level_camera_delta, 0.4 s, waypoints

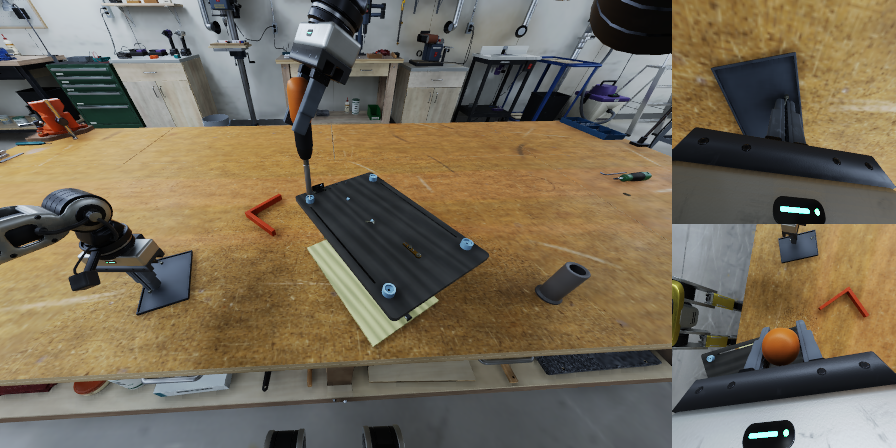R -62 115 369, -44 87 -22, -44 0 90, 34. L -411 432 282, 0 100 0, -100 0 0, 2. Base. Head -2 42. Camera 449, 0 67 74, 100 0 0

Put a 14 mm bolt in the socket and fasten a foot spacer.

R500506500500500501491 L500502500500500500499 E496500
